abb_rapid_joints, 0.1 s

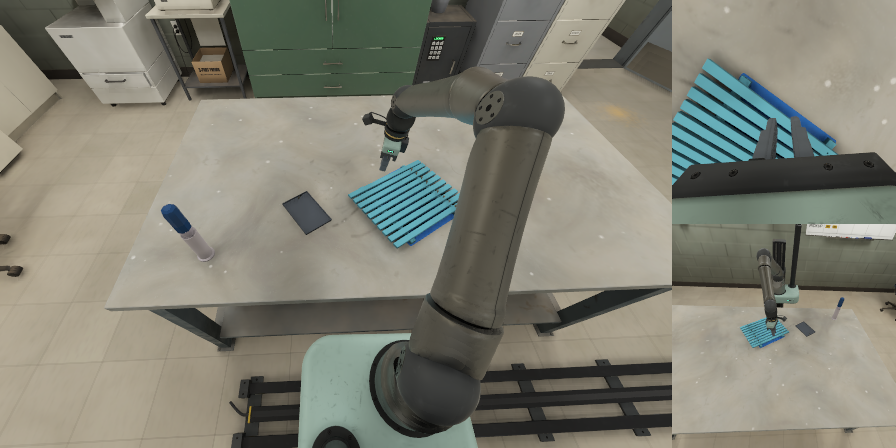R joints 23 45 30 83 -18 54 -66, 651 -20 82, 7 10 -99, 96 -26 4, 17. Torso joints 429. Base. Camera 5 149 669, 57 -1 -82, -2 -100 0
MoveAbsJ [22.9,45.2,29.6,83.1,-18.4,53.6,-66.0], vmax, fine, tool0;
g_MoveTo 17.0;
Set_torso [428.6];
Set_base [0.0,0.0,0.0];

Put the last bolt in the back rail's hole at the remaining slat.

MoveAbsJ [17.7,44.1,28.2,84.4,-23.1,54.6,-66.1], vmax, fine, tool0;
